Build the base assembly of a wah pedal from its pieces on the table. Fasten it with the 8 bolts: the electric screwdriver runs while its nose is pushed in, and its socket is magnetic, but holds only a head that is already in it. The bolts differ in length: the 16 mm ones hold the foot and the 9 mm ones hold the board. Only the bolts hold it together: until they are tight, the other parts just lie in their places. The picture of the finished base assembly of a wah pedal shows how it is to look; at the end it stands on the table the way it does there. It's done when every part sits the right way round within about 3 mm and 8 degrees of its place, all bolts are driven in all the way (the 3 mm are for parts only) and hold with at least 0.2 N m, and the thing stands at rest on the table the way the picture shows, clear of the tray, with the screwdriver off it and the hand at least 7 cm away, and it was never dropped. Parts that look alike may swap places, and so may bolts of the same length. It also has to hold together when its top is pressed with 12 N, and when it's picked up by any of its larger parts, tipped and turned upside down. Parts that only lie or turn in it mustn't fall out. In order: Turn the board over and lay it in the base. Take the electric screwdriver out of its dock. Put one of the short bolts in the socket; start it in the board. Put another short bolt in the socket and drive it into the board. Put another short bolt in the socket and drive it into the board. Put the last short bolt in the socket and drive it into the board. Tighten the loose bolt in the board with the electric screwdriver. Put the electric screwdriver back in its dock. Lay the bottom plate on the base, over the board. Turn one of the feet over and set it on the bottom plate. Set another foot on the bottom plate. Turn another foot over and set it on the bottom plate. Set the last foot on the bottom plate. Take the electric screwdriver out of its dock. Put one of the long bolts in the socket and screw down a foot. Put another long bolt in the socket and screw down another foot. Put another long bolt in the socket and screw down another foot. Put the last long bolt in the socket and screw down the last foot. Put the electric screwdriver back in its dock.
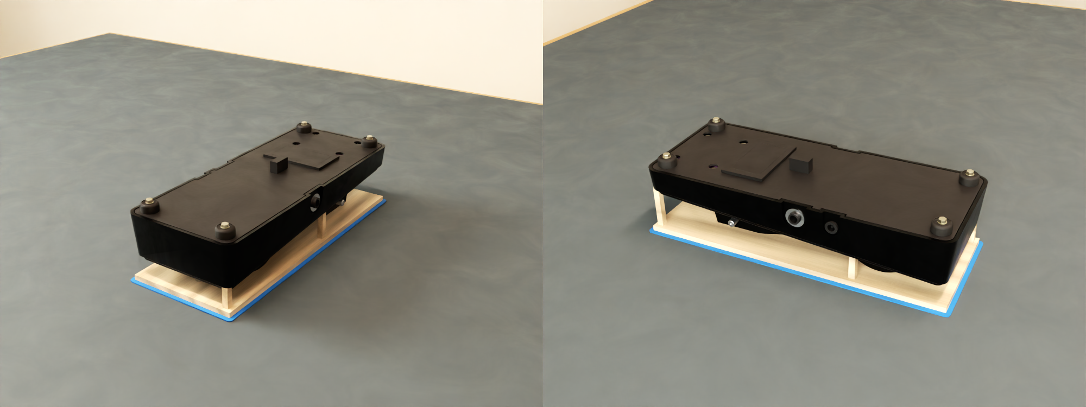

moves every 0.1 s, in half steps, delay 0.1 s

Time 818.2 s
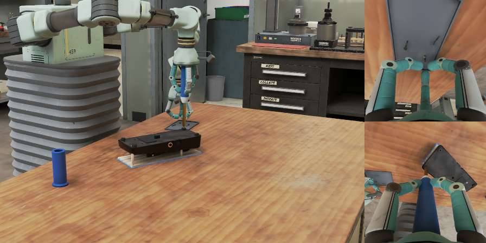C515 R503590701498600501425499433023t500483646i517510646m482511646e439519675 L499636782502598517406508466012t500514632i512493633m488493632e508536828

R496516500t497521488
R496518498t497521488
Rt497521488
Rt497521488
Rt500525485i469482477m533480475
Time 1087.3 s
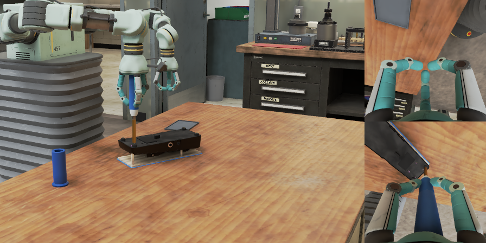C515 R462589652499600499433499425023t500483646i518509646m483510646e392522648 L485612811500600500408500462012t500514632i512493632m488493633e467539878

Rt501523487
Rt501523487
Rt501523487
Rt501523487
Rt501523487
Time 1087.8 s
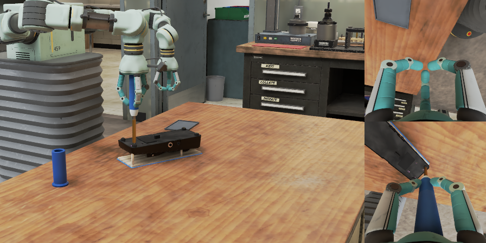C515 R462589652499600499433499425023t500483646i518509646m483510646e392522648 L485612811500600500408500462012t500514632i512493632m488493633e467539878

Rt501523487
Rt501523487
Rt501523487
Rt501523487
Rt501523487
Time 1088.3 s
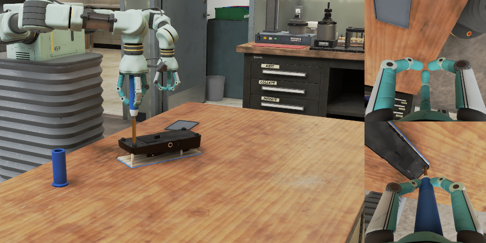C515 R462589652499600499433499425023t500483646i518509646m483510646e392522648 L485612811500600500408500462012t500514632i512493632m488493633e467539878

Rt501523487
Rt501523487
Rt501523487
Rt501523487
Rt501523487
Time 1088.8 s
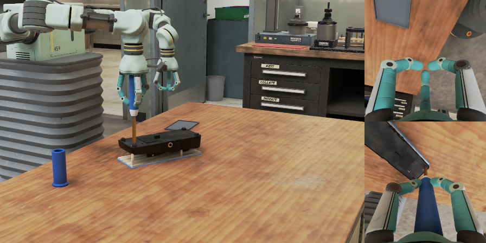C515 R462589652499600499433499425023t500483646i518509646m483510646e392522648 L485612811500600500408500462012t500514632i512493632m488493633e467539878

Rt501523487
Rt501522487
Rt501522487
Rt501523487
Rt501523487
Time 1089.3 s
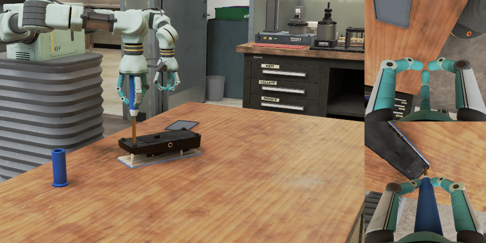C515 R462589652499600499433499425023t500483646i518509646m483510646e392522648 L485612811500600500408500462012t500514632i512493632m488493633e468539878

Rt501523487
Rt501522487
Rt501522487
Rt501522487
Rt501523487
